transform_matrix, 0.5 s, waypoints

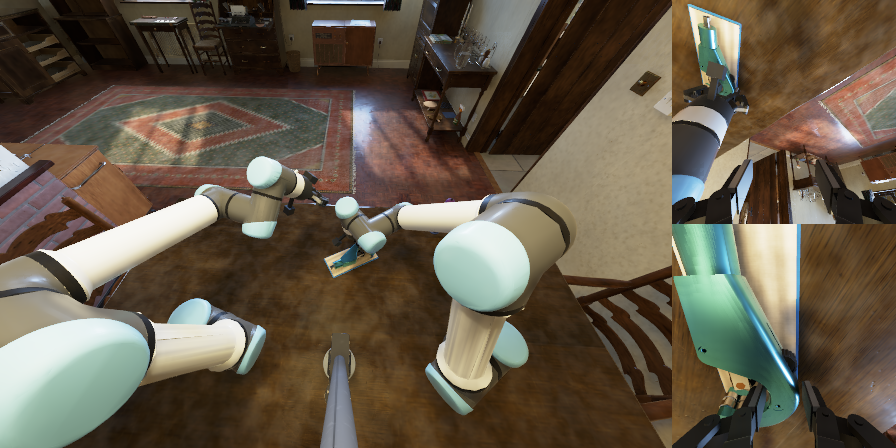R 446 -59 49, 16 -22 -96, 89 46 4, 39. L 471 104 299, 53 -36 -77, 65 75 9, 65. Camera -85 5 857, 61 4 -79, 6 -100 0
right matrix: -0.430 0.889 0.158 0.446 0.862 0.456 -0.220 -0.059 -0.268 0.042 -0.963 0.049; gripper: 0.039
left matrix: -0.547 0.650 0.527 0.471 0.547 0.755 -0.362 0.104 -0.633 0.090 -0.769 0.299; gripper: 0.065

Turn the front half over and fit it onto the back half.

right matrix: -0.437 0.885 0.158 0.446 0.859 0.463 -0.219 -0.059 -0.267 0.040 -0.963 0.060; gripper: 0.037
left matrix: -0.547 0.650 0.527 0.471 0.547 0.754 -0.363 0.104 -0.633 0.090 -0.769 0.299
